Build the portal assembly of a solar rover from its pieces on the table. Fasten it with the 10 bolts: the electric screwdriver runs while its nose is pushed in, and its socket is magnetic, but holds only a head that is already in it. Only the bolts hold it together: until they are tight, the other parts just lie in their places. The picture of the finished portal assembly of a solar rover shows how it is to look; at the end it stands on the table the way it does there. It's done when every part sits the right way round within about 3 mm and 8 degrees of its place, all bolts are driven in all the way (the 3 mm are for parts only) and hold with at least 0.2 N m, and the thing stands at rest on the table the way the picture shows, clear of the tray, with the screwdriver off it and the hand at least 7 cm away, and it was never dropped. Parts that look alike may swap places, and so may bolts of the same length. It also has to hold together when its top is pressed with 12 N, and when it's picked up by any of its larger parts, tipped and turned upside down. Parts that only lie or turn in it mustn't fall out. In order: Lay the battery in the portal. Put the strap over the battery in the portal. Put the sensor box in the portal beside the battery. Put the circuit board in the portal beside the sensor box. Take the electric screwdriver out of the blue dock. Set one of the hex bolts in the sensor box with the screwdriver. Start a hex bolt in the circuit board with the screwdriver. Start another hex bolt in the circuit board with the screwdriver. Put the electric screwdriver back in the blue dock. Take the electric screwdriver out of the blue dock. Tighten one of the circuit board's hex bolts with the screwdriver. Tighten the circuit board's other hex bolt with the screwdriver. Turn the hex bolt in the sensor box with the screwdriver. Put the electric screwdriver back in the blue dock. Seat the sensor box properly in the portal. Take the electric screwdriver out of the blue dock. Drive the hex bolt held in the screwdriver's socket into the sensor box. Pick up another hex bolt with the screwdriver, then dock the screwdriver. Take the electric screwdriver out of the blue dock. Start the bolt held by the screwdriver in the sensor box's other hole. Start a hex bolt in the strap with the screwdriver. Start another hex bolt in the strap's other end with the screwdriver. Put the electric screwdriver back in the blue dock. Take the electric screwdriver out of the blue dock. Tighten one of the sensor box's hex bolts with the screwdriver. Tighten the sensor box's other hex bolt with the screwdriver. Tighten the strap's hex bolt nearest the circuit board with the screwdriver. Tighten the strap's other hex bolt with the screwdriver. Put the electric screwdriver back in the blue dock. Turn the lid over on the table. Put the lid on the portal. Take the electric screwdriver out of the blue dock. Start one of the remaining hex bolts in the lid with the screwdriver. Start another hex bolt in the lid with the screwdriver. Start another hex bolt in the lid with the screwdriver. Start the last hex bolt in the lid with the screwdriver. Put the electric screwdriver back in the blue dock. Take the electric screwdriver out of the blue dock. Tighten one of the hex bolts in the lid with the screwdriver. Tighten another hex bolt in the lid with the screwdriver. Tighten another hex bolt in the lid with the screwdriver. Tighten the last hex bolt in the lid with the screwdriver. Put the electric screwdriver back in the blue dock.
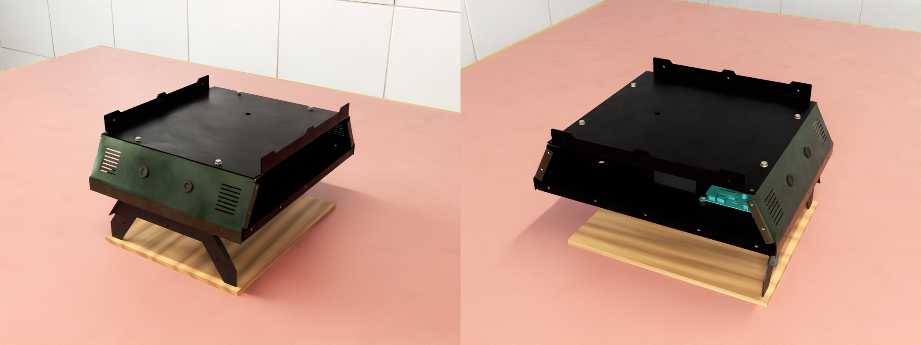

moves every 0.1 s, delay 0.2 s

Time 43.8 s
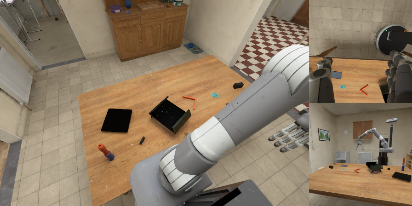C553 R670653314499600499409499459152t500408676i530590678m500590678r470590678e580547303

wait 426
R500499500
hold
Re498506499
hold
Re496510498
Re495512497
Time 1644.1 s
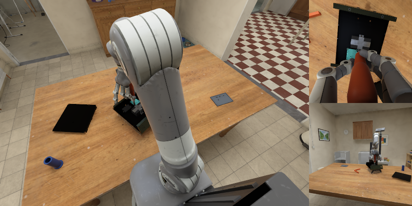C553 R466645377505599491443495418018t500476674i530505677m500518677r470594676e499532302

hold
hold
hold
R500503500
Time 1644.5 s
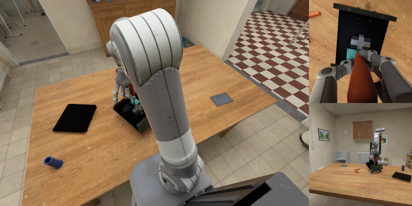C553 R466645377505599491443495418018t500476674i530505677m500518677r470594676e499532302

hold
hold
hold
hold
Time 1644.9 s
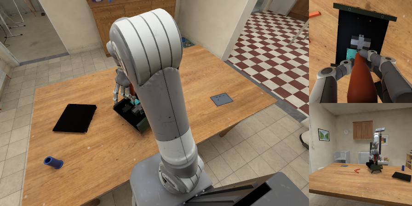C553 R466645377505599491443495418018t500476674i530505677m500518677r470594676e499532302

R501503500
hold
R501503500
hold
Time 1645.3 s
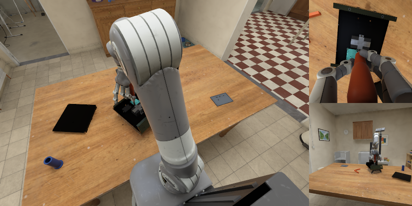C553 R466645377505599491443495418018t500476674i530505677m500518677r470594676e499532302

R501503500
hold
Rm500472486
hold
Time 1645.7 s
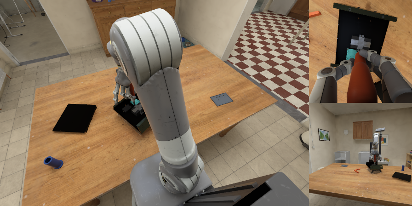C553 R466645377505599491443495418018t500476674i530505677m500518677r470594676e499532302

hold
hold
hold
hold
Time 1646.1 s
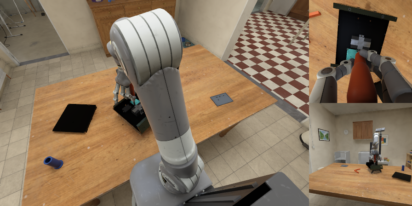C553 R466645377505599491443495418018t500476674i530505677m500518677r470594676e499532302

hold
hold
hold
hold
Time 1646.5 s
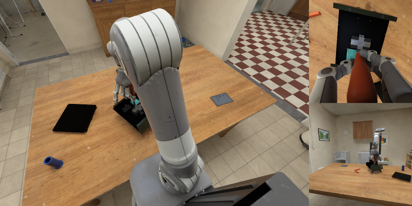C553 R466645377505599491443495418018t500476674i530505677m500518677r470594676e499532302

hold
R501500500
R500497501
R500494501
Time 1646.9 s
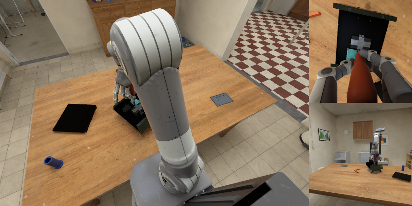C553 R466645377505599491443495418018t500476674i530505677m500518677r470594676e499532302

R500491502
R500483502
R500478500
R502478497
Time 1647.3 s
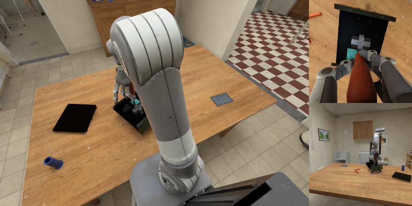C553 R466643377505599491443495418018t500476675i530505677m500518677r470594676e499532301

R506480493501500500500
R516487486501500501500
R524494478502500503500
R526498477502500503500
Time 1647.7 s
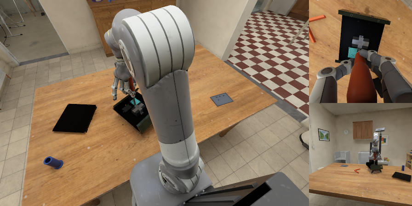C553 R467634376504600492443496418018t500476675i530505677m500518677r470594676e503530298

R523499479501500502500
R516500485501500501500
R511499490501500501500
R506499494
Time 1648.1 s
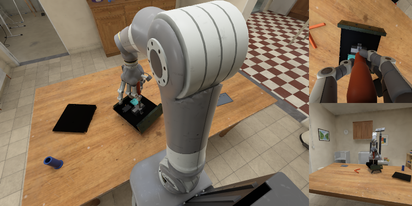C553 R477633367500600495443496418018t500476675i530505677m500518677r470594676e515526287

hold
hold
hold
hold
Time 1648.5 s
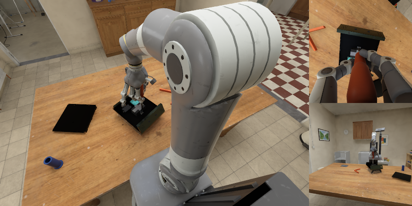C553 R481633364499600496443496418018t500476675i530505677m500518677r470594676e519525284

hold
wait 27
R500502500
R500509501
R499515502
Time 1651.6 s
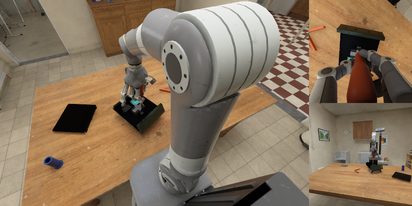C553 R480633364499600496443496418018t500476675i530505677m500518677r470594676e519525284

R499517502
R500515502
R499510502
R498506502
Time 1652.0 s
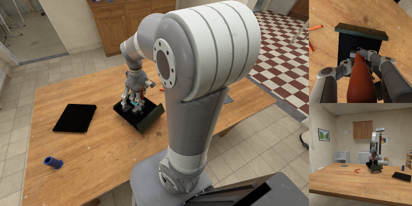C553 R480640365499600495443496418018t500476675i530505677m500518677r470594676e516525287

R498504500
R499503500
R500502500501500500500
R500502500
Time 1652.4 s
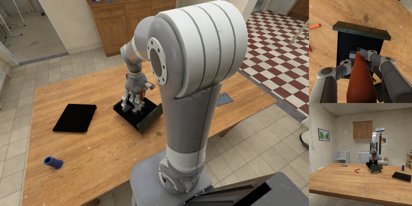C553 R480643365499600495443496418018t500476675i530505677m500517677r470594676e514526289

R500503499
R499504500
hold
R500502500
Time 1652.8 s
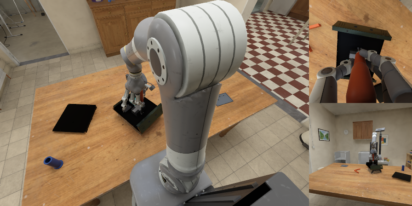C553 R479644365499600496443496418018t500476675i530505677m500517677r470594676e514526289

R500503500
hold
R500503500
hold
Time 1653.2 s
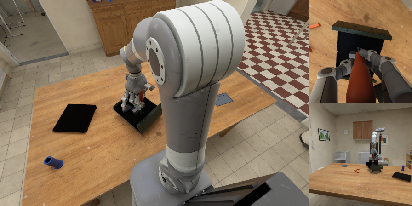C553 R479644365500600496443496418018t500476675i530505677m500517677r470594676e513526289

R500504500m500473487
R500504499
R501503499
R501503499t500523491
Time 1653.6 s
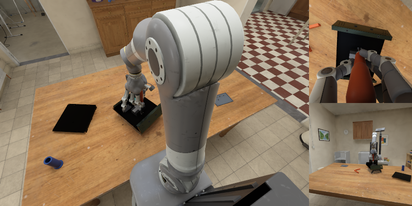C553 R479645365500600496443497418018t500476675i530505677m500517677r470594676e513526289

hold
hold
hold
hold
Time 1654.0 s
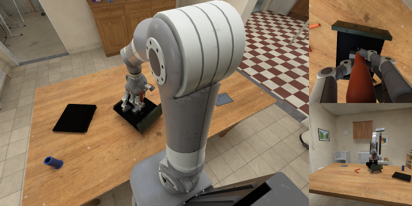C553 R479645365499600496443497418018t500476675i530505677m500518677r470594676e514526289

hold
hold
hold
hold
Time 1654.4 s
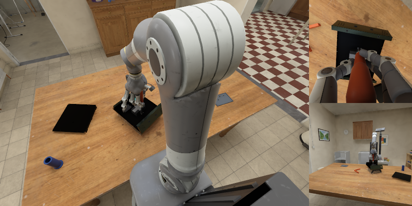C553 R479645365499600496443497418018t500476675i530505677m500517677r470594676e514526289

hold
hold
hold
hold
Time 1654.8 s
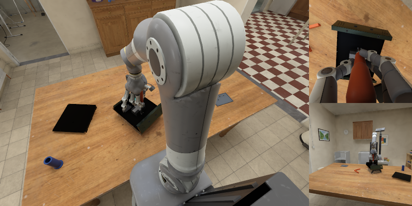C553 R479645365499600496443497418018t500476675i530505677m500517677r470594676e514526289

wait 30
R501500500t500523490
R501497500
R501493499
R502490498
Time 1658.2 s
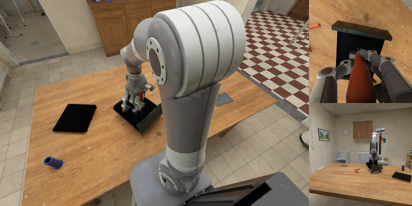C553 R479644365499600496443497418018t500476675i530505677m500517677r470594676e514526289

R502482499
R501476500
R500476500
R500482499
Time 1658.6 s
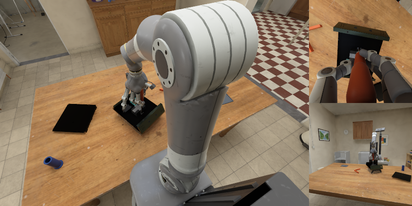C553 R480640365499600496443497418018t500476675i530505677m500517677r470594676e516525287

R499489499
R500495500
hold
hold
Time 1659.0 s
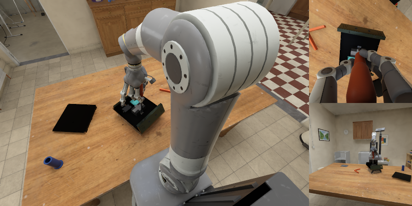C553 R480632364499600496443497418018t500476675i530505677m500517677r470594676e519525284

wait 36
Rm500474487
hold
hold
hold
hold
hold
hold
hold
hold
hold
hold
hold
hold
R500495500
R500488500
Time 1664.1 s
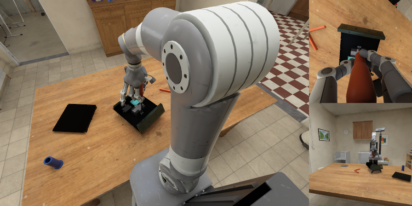C553 R480632365499600496443497418018t500476675i530505677m500517677r470594676e519525284

R497483498
R489481493
R478484486
R465492479499500499500
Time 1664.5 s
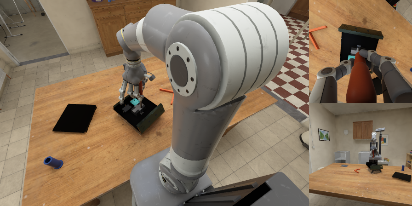C553 R479627364499600496443497418018t500476675i530505677m500517677r470594676e520525283

R458498475
R456500473m500474488
R457500472
R457501473
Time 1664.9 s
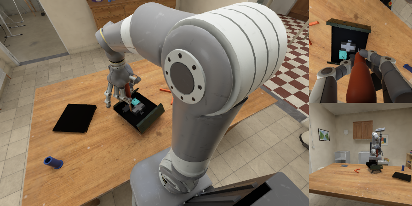C553 R463624354500600496443497418018t500476675i530505677m500517677r470594676e520525281

R456503474
R458503474
R459502473499500500500
R458502472
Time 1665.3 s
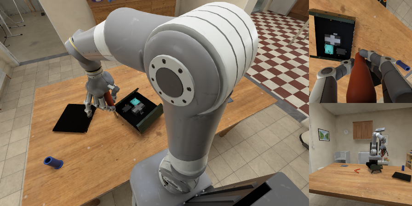C553 R444625342501600496443497418018t500476675i530505677m500517677r470594676e514525282

R458502472e478504500
R459500472
R458498471500499500500
R458500474
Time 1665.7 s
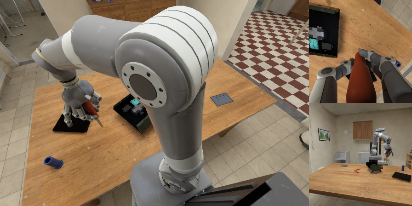C553 R425626330501600495443497418018t500476675i530505677m500517677r470594676e506527284

R457501476
R457501476
R457500476499500501500
R457500476
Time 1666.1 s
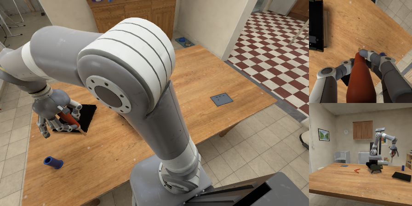C553 R406627318502600495443497418018t500476675i530505677m500517677r470594676e494530284

R457501474499500500500
R458502472
R459503472
R460502472
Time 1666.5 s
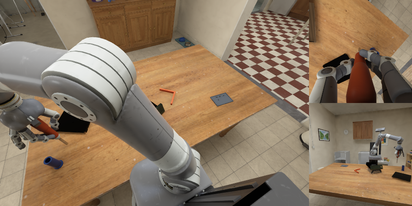C553 R386628307502600494443496418018t500476675i530505677m500517677r470594676e480536285

R464503475
R470506478
R479509485e482514493
R491511494
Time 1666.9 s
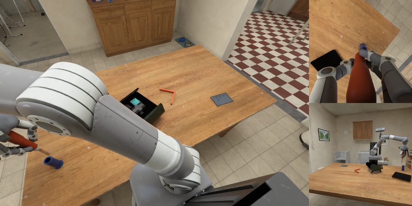C553 R369630295503600494443496418018t500476675i530505677m500517677r470594676e466545283

R500509499
R502503502
hold
hold
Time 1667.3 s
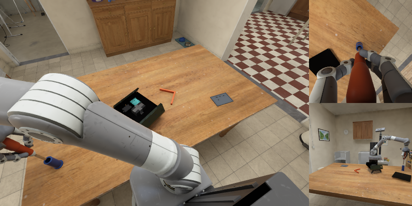C553 R365634292502600494443496418018t500476675i530505677m500517677r470594676e461549281

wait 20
Rt500524490
hold
hold
hold
hold
hold
hold
hold
hold
hold
R501499500
R500504499
R499511498501500500500
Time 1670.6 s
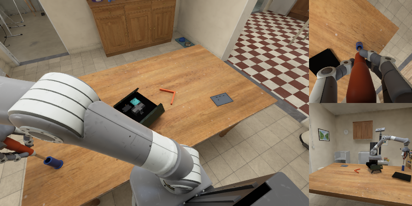C553 R365634292502600494443496418018t500476675i530505677m500517677r470594676e461548282

R500519499
R501524499
R501527500
R500529499
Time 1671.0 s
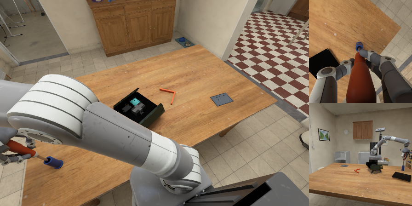C553 R365639292502600495443497418018t500476675i530505677m500517677r470594676e460549281

R500529499
R502526499
R502519500
R500513501
